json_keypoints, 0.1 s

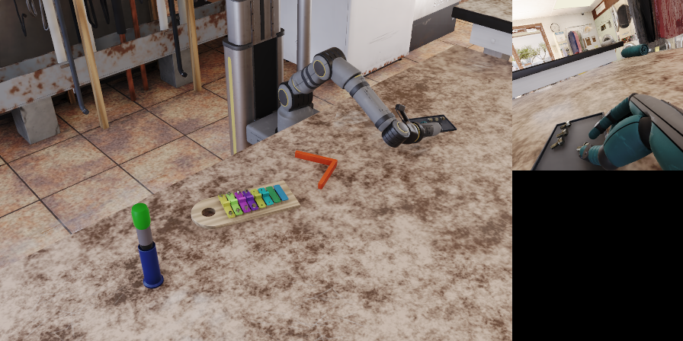R 517 162 19, -50 74 -45, 80 59 8, 4, tips 13 27 105, 13 51 105, 5 37 62. Base. Camera 1354 -1260 967, -63 52 -58, 65 76 -3
{"arm": {"points": [576.9, 73.0, 72.5, 507.1, 154.9, 18.1, 526.7, 169.3, 20.1], "thumb": [12.5, 27.1, 104.6], "index": [13.2, 51.5, 105.3], "middle": [5.2, 36.7, 62.3]}, "base": [0.0, 0.0, 0.000]}

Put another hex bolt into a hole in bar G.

{"arm": {"points": [576.2, 72.4, 64.0, 506.3, 155.3, 11.0, 526.1, 169.8, 13.2], "thumb": [12.7, 27.4, 104.7], "index": [13.2, 51.0, 105.2], "middle": [5.2, 36.7, 61.9]}, "base": [0.0, 0.1, 0.000]}
